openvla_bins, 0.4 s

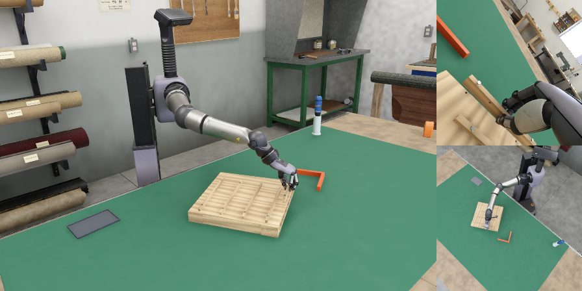R 245 146 1196, 12 93 34, 91 4 -42, 1, tips 13 33 104, 20 46 105, 5 47 105, -8 36 49. Base. Camera 654, -4 -93 -37

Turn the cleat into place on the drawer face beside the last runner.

128 128 128 128 128 128 0 128 128 128 128 128 128 128 128 128 128 128 128 128 128 128
